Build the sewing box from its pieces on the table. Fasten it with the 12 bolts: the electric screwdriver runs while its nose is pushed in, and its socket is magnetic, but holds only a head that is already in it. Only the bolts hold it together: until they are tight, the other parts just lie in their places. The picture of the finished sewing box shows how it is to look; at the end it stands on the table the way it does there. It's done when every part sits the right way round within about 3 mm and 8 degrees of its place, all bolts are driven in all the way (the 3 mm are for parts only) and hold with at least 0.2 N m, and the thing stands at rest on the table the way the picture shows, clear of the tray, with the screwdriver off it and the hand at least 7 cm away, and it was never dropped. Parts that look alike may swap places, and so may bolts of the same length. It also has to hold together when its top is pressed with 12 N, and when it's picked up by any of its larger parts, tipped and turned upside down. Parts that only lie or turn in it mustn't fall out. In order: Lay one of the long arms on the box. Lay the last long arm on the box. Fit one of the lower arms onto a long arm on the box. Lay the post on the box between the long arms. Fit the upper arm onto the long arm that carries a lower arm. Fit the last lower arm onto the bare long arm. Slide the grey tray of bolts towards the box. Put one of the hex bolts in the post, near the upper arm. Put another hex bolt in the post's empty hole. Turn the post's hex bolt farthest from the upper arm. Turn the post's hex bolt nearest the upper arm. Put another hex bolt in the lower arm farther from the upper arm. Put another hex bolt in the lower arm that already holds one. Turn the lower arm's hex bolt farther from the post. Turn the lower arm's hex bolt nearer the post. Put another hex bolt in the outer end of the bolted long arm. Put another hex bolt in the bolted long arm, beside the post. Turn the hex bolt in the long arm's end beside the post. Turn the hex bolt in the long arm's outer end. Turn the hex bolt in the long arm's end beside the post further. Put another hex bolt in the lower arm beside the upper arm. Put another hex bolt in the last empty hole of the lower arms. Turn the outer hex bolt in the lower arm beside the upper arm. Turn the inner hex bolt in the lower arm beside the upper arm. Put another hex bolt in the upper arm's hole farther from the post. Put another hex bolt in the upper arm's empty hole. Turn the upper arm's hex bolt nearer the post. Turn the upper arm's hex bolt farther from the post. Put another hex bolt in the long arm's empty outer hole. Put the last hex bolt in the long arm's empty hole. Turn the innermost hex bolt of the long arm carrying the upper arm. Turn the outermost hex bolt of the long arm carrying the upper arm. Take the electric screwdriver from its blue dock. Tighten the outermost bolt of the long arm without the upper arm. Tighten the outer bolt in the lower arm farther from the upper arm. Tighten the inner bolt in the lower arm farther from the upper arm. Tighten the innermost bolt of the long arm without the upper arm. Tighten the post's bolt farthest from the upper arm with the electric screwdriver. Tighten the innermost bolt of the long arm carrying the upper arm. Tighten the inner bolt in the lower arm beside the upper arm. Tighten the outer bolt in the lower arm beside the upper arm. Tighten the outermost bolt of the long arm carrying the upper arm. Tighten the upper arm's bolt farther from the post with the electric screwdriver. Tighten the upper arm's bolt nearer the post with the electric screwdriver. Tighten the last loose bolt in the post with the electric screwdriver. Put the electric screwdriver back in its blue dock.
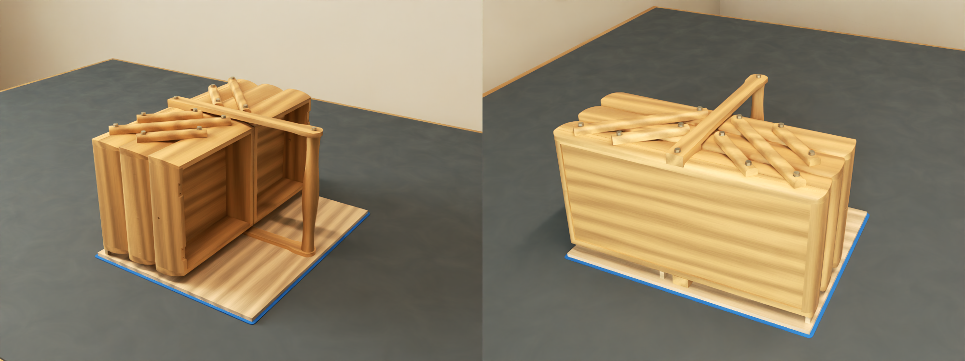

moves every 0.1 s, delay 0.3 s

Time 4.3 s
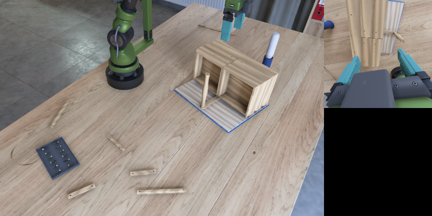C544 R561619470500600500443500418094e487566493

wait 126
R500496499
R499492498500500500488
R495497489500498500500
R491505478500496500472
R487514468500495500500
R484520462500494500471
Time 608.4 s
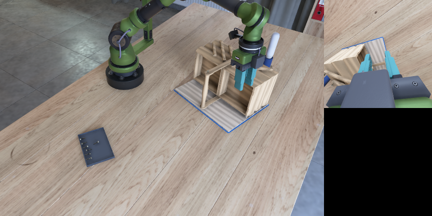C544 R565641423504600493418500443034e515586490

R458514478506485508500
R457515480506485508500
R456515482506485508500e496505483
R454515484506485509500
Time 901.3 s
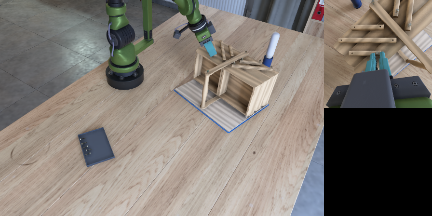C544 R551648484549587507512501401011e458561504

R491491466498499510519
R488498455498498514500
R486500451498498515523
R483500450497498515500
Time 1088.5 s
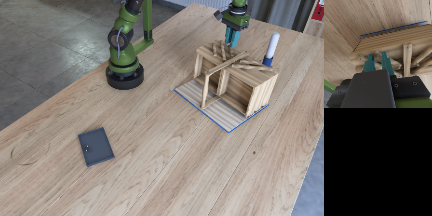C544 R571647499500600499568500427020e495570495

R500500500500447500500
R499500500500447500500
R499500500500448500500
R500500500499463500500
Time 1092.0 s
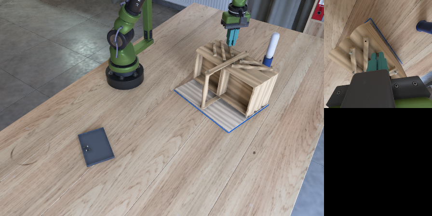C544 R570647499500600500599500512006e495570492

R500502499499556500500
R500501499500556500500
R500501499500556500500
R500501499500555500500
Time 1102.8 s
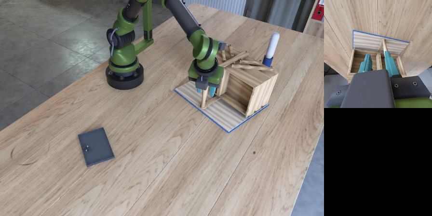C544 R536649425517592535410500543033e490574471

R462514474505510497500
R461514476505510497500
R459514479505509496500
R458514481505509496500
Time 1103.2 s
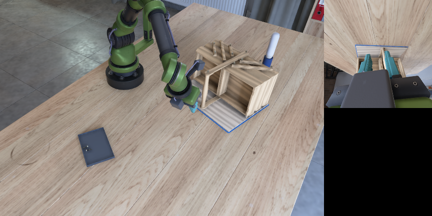C544 R520655413527588540417500555033e486577461

R458514483504510496500
R458513485504510496500
R456514486505509496500
R455514488505509495500
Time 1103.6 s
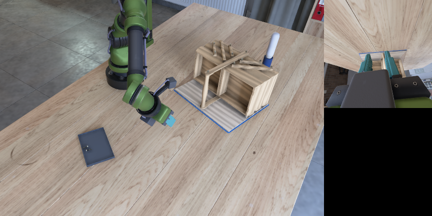C544 R503661404538583542425500566033e479582452

R454514490504510495500
R454514491503510495500
R455514494503509495500
R455513498504509495500e476516487
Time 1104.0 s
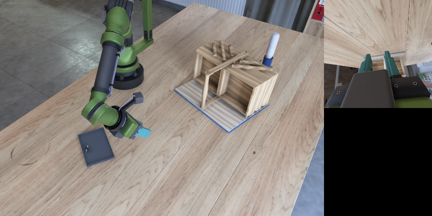C544 R484667398549577541436500577033e470587444

R455513500504510495500e482519487
R455514502503510495500e485522486
R455515503503509495500e484525486
R455515503503509495500e482528487
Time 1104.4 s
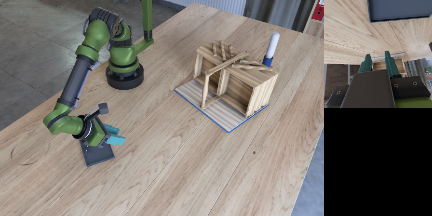C544 R464672396561570537447500585033e458593438

R461515504503508496500e483527489
R469514504502507497500e486524491
R481513503501504498500
R492511501500502499500e498514495
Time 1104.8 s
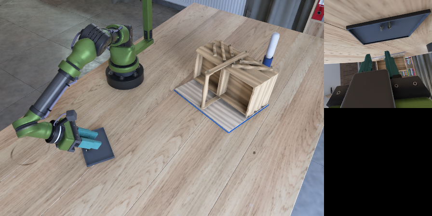C544 R445679397571564531460500592033e451604432

R499507500
R500503500
hold
hold
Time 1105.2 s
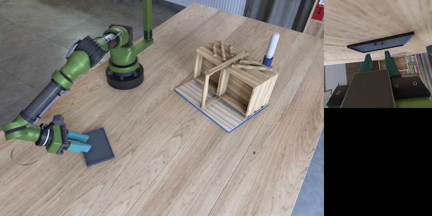C544 R438684398574561528465500594033e447612429

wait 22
R501501500500500500474
R504502501
R506503503
R508504503
R507504503
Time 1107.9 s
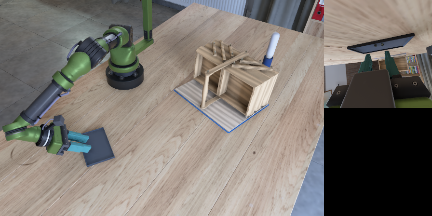C544 R438684398574561528465500594033e447613428

R504504501
R501503500
R500503500
R499503500
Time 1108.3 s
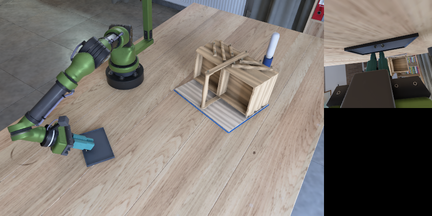C544 R441686399574561528465500594005e450613428

R499504499
R500504499
R500504500
R500503500
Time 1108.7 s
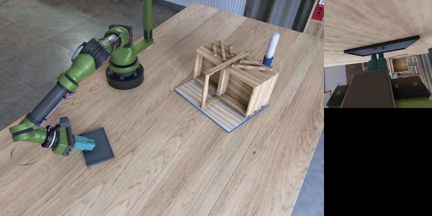C544 R441687399574561528465500594005e450613428

R500502500
R500502500
hold
hold
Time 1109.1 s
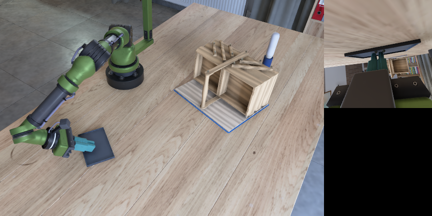C544 R441689399574561528465500594005e450615427

R500500500500500500495
hold
hold
hold
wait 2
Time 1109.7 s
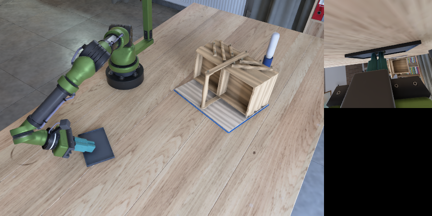C544 R441689399574561528465500594005e450615427

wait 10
R500497500
R501495499
R502494495
R503496494
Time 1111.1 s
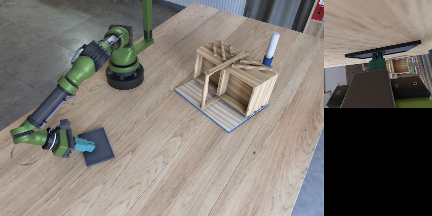C544 R441689399574561528465500594002e450615427

R503501496
R502505498
R501505499
R500503499500500500515
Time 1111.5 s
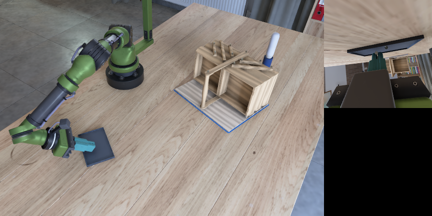C544 R442687397574561528465500594002e450614428

R500502500500500500507
hold
hold
hold
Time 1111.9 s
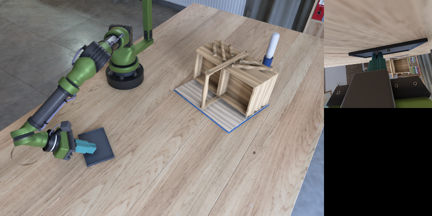C544 R443689397574561528465500594002e450616427

hold
hold
hold
hold
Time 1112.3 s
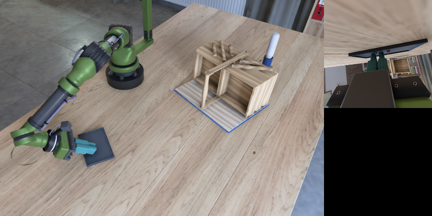C544 R443689397574561528465500594007e450616427

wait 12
R500499500
R500496500
R499491499500500500511
R498485499
R495484498500500500526
R491490497
R490497497
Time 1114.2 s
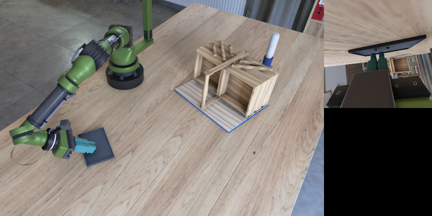C544 R442686397574561528465500594007e450614427

R495503498
R499505499
hold
hold
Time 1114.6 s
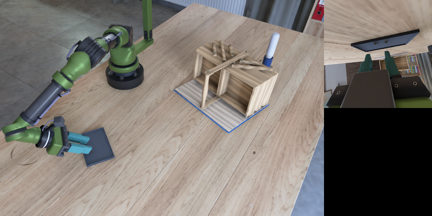C544 R439683396574561528465500594033e447613429

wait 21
R500500500500500500478
R500502500500499500500
R500504500500498500500
R500505500
R500504500500499500500
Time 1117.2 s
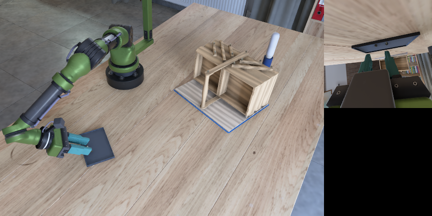C544 R439684395574561528465500594033e446614428

R500504500500499500500
R500504500500499500500
R500503500
R500503500
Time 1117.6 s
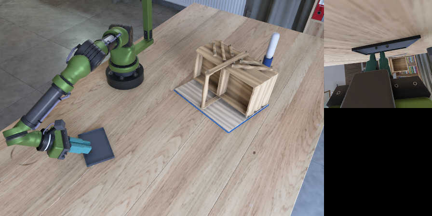C544 R439686395573561530463500593011e446615428

R500503500
R500503500
R500503500
R500503500
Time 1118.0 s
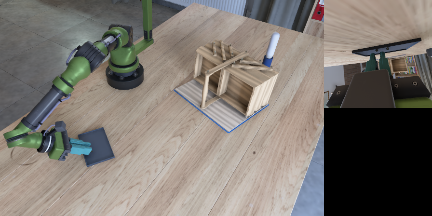C544 R439687395573561530462500592011e446616427

R500502500e503504498
R500502500
hold
R500501500
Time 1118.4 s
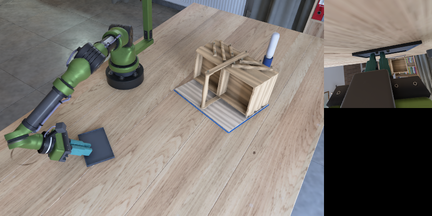C544 R439688395573561530462500592011e446617427

R500501500500500500488
hold
hold
hold
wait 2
